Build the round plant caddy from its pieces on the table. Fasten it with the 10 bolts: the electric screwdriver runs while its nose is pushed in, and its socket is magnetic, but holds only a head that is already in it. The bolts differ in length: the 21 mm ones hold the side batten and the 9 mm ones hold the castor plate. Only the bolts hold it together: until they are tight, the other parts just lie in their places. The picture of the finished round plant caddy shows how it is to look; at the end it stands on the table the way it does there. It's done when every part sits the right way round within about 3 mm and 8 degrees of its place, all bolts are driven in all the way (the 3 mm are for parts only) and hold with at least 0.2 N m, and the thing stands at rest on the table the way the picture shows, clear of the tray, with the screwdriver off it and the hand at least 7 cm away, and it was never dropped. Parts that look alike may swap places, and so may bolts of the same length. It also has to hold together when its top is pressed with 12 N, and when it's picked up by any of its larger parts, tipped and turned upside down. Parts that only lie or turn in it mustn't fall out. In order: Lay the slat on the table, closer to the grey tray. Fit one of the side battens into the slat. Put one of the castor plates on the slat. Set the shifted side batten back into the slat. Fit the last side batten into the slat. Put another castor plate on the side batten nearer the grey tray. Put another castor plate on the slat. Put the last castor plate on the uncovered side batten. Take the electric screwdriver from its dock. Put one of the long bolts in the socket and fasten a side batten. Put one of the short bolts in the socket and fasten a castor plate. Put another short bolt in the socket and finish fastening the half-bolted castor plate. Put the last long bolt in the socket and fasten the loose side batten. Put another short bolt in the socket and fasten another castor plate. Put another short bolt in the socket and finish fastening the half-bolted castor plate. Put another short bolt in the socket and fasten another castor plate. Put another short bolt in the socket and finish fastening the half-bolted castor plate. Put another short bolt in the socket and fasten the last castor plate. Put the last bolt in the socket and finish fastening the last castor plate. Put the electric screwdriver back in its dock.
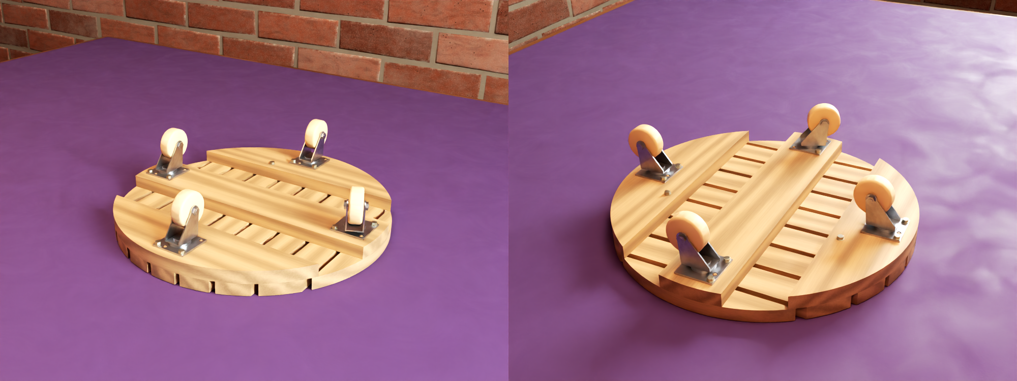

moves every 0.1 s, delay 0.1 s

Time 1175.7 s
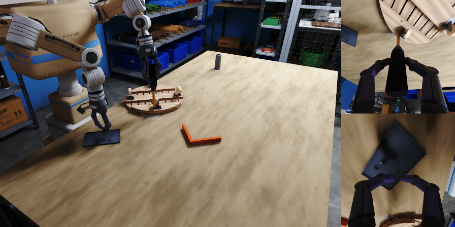C531 R428645460500600499421500561008t500487630i500512631e382542449 L479603502519595473571505570026t500520645i500478646e452528569

R500501503500471499500
R498504503500477500500
R499499502500483500500
R499499501500489500500e501504501
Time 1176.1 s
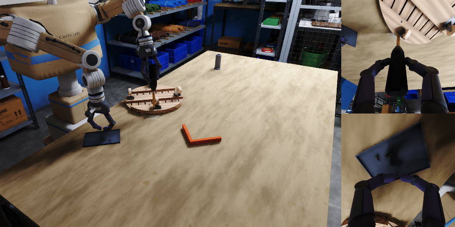C531 R428647461500600501402500522008t500487630i500512631e383543449 L479603502519595474571505570026t500520645i500478646e452528569

R499499501 Le499500496
R499499501500499500500e501504501
Le499499496
Le500500496
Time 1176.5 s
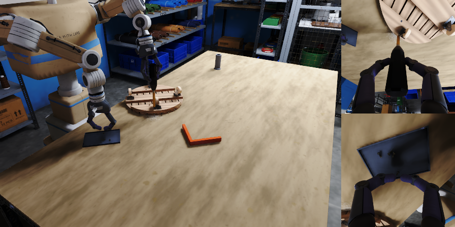C531 R428647461500600501401500512008t500487630i500512631e383543449 L479602501519594473571505570026t500520645i500478646e452527569

hold
hold
R498500501
hold
